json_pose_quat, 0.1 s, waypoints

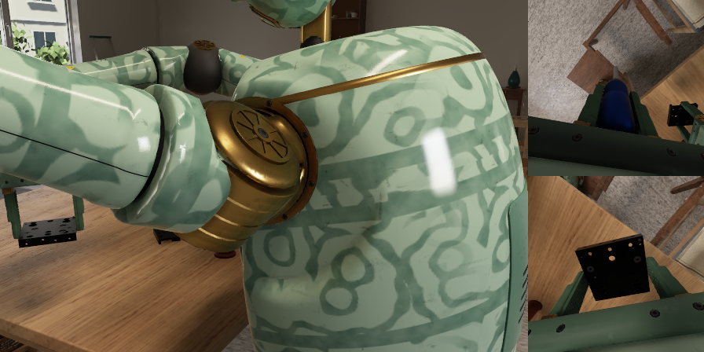R 530 97 161, -1 -1 -100, 68 73 -2, 80. L 503 362 320, 0 1 -100, 50 -87 -1, 34. Base. Camera -102 582 427, 44 -86 -25, -89 -46 0
{"right": {"position": [0.530, 0.097, 0.161], "rotation": [0.005, -0.364, -0.931, 0.007], "gripper": 0.080}, "left": {"position": [0.503, 0.362, 0.320], "rotation": [0.005, -0.967, -0.256, -0.003], "gripper": 0.034}, "base": [0.000, 0.000, 0.000]}

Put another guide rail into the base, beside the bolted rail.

{"right": {"position": [0.530, 0.096, 0.161], "rotation": [0.005, -0.372, -0.928, 0.005], "gripper": 0.069}, "left": {"position": [0.503, 0.360, 0.322], "rotation": [-0.003, -0.967, -0.256, 0.000], "gripper": 0.000}, "base": [0.000, -0.017, 0.000]}
